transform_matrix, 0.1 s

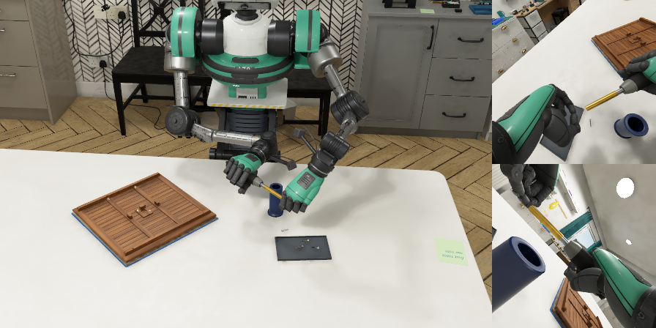R 540 1 93, 56 -49 -67, 71 -13 69, 0, tips 36 65 102, 20 37 70, 6 35 70, -9 29 68, -21 28 68. L 607 169 107, -31 -16 -94, -77 62 15, 0, tips 17 -39 106, 19 -53 107, 6 -45 66, -10 -42 59, -22 -41 53. Base. Camera 1855 156 1027, -84 -7 -53, -9 100 0
right matrix: 0.429 0.707 0.563 0.540 0.862 -0.134 -0.489 0.001 -0.270 0.695 -0.667 0.093; gripper: 0.000; thumb: 0.036 0.065 0.102; index: 0.020 0.037 0.070; middle: 0.006 0.035 0.070; ring: -0.009 0.029 0.068; little: -0.021 0.028 0.068
left matrix: -0.559 -0.770 -0.307 0.607 -0.767 0.621 -0.160 0.169 0.314 0.146 -0.938 0.107; gripper: 0.000; thumb: 0.017 -0.039 0.106; index: 0.019 -0.053 0.107; middle: 0.006 -0.045 0.066; ring: -0.010 -0.042 0.059; little: -0.022 -0.041 0.053
base: 0.000 0.000 0.000

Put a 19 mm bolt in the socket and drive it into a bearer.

right matrix: 0.428 0.709 0.561 0.531 0.863 -0.137 -0.486 -0.011 -0.268 0.692 -0.670 0.108; thumb: 0.035 0.071 0.098; index: 0.020 0.045 0.053; middle: 0.005 0.044 0.053; ring: -0.011 0.041 0.047; little: -0.023 0.040 0.046
left matrix: -0.564 -0.776 -0.281 0.608 -0.766 0.619 -0.174 0.173 0.309 0.117 -0.944 0.106; thumb: 0.017 -0.035 0.106; index: 0.019 -0.058 0.107; middle: 0.007 -0.044 0.074; ring: -0.010 -0.040 0.066; little: -0.022 -0.040 0.056
